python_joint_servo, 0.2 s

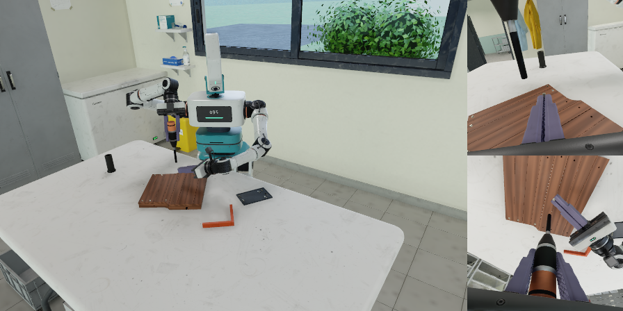R joints 118 33 -82 94 -90 90 -129, 549 -116 285, 53 10 -84, -20 98 0, 36. L joints 68 10 -59 51 -51 78 -81, 517 -106 103, -32 -91 -27, -94 33 -1, 2. Torso joints 198. Base. Camera 1914 384 875, -89 -14 -44, -14 99 -4
right.servo_j([2.055, 0.574, -1.432, 1.640, -1.579, 1.579, -2.251])
right.gripper.move(0.036)
left.servo_j([1.188, 0.176, -1.036, 0.893, -0.896, 1.356, -1.420])
left.gripper.move(0.002)
torso.move(0.198)
base.move(0.000, 0.000, 0.000)

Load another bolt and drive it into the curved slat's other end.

right.servo_j([2.049, 0.604, -1.415, 1.706, -1.560, 1.571, -2.260])
right.gripper.move(0.000)
left.servo_j([1.122, 0.202, -1.007, 0.914, -0.802, 1.303, -1.469])
left.gripper.move(0.000)
